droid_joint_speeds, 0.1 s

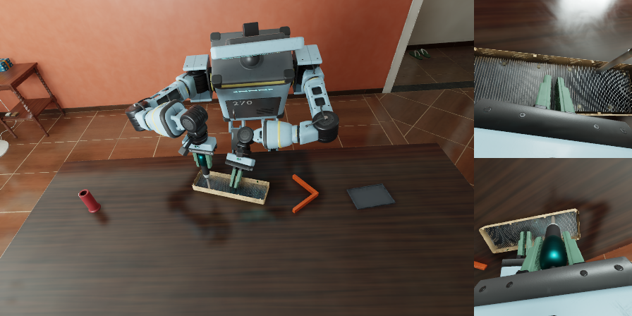R joints 122 41 -73 103 -88 106 78, 515 -204 166, 1 -1 -100, -27 -96 0, 34. L joints 113 8 -100 108 -149 75 85, 509 -101 29, 65 -31 -70, -44 -90 0, 9. Torso joints 310. Base. Camera 1240 -22 887, -72 -5 -69, 0 100 -8

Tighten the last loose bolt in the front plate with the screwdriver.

[0.18, 0.03, -0.15, 0.02, 0.13, -0.06, 0.02, 0.82, 0.01, 0.00, 0.01, 0.03, 0.00, 0.02, 0.01, 0.91, -0.004, 0.000, 0.000, 0.00]
